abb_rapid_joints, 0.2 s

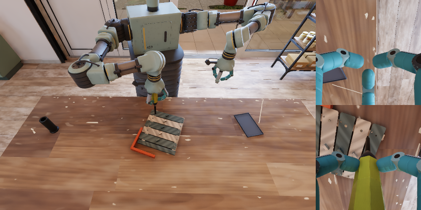R joints 90 28 -84 119 -127 118 96, 406 -84 155, 0 -1 -100, -71 71 0, 25, tips 0 -21 132, 17 10 133, -17 10 133. L joints 116 63 -111 130 -112 101 -134, 367 293 176, 0 0 -100, -98 -22 0, 15, tips 0 15 133, 14 -8 133, -14 -8 133. Torso joints 300. Base. Camera 908 -188 748, -61 14 -78, 24 97 -1
T_ROB_R: MoveAbsJ [89.6,27.9,-83.7,118.8,-127.1,117.8,96.4], vmax, fine, tool0;
T_ROB_R: g_MoveTo 24.5;
T_ROB_R: Set_thumb [0.0,-20.8,132.3];
T_ROB_R: Set_index [17.2,10.3,132.7];
T_ROB_R: Set_middle [-17.2,9.9,132.7];
T_ROB_L: MoveAbsJ [115.7,63.2,-111.4,130.4,-111.7,101.0,-134.1], vmax, fine, tool0;
T_ROB_L: g_MoveTo 15.0;
T_ROB_L: Set_thumb [0.0,15.1,132.7];
T_ROB_L: Set_index [13.6,-7.9,132.6];
T_ROB_L: Set_middle [-13.5,-7.9,132.7];
Set_torso [300.3];
Set_base [0.0,0.0,0.0];

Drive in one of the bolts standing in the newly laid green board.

T_ROB_R: MoveAbsJ [89.0,27.2,-82.8,122.4,-127.2,118.7,100.3], vmax, fine, tool0;
T_ROB_R: g_MoveTo 10.1;
T_ROB_R: Set_thumb [0.0,-11.7,127.0];
T_ROB_R: Set_index [4.3,2.4,123.6];
T_ROB_R: Set_middle [-5.2,1.9,124.6];
T_ROB_L: g_MoveTo 14.9;
T_ROB_L: Set_thumb [0.0,15.2,132.6];
T_ROB_L: Set_index [13.7,-7.9,132.5];
T_ROB_L: Set_middle [-13.7,-7.9,132.6];
Set_base [-0.1,0.0,0.0];
